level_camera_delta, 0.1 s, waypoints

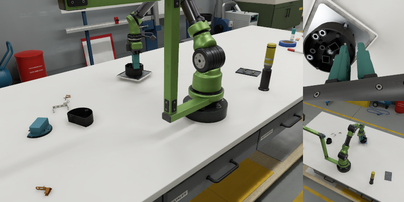R -83 431 1267, 0 100 0, 27 0 -96, 17. Camera 1269, -1 44 90, 100 2 0

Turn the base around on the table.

R500516500500500500500
